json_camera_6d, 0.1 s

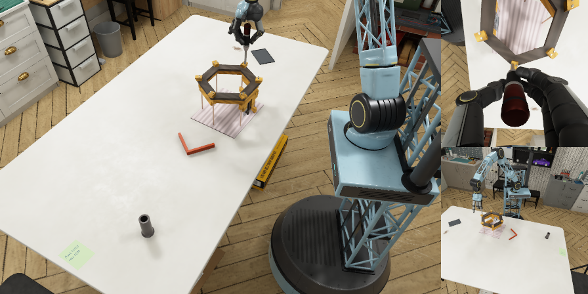R 121 -493 1575, -4 68 74, -91 -32 25, 15, tips 0 -23 174, 30 11 175, 0 15 177, -30 95 176. Base. Camera 1154, 0 -68 -73
{"arm": {"position": [0.121, -0.493, 1.575], "rotation": [-0.406, 0.662, -0.630, -0.913, -0.323, 0.249], "gripper": 0.015, "thumb": [0.000, -0.023, 0.174], "index": [0.030, 0.011, 0.175], "middle": [0.000, 0.015, 0.177], "ring": [-0.030, 0.095, 0.176]}, "base": [0.000, 0.000, 0.000]}

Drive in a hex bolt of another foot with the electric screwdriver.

{"arm": {"position": [0.121, -0.495, 1.573], "rotation": [-0.405, 0.662, -0.630, -0.913, -0.324, 0.248], "gripper": 0.001, "thumb": [0.000, -0.004, 0.167], "index": [0.030, -0.001, 0.171], "middle": [0.000, -0.005, 0.169], "ring": [-0.030, 0.095, 0.176]}, "base": [0.000, 0.000, 0.000]}
